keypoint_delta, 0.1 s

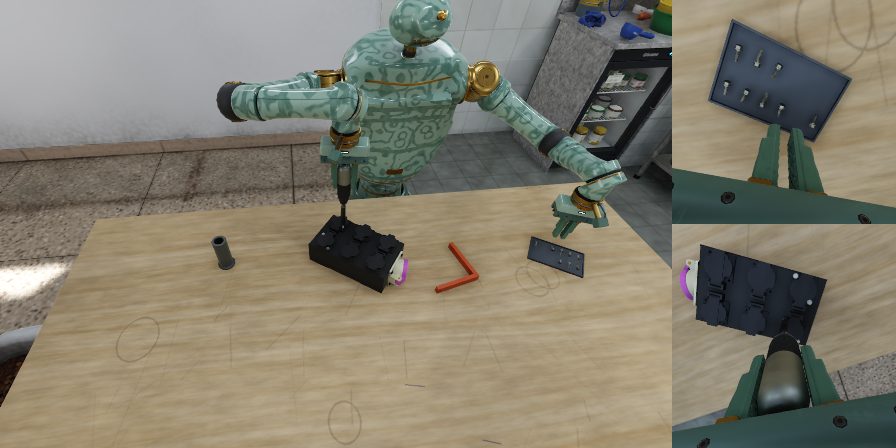R 23 550 674, 0 100 -2, -100 0 4, 34. L 655 731 669, -3 100 1, -96 -3 29, 10. Base. Camera 797, 0 72 69, 100 -1 0

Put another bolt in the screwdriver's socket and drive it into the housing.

R500499500490500501510500500 L502519501507501501505500496
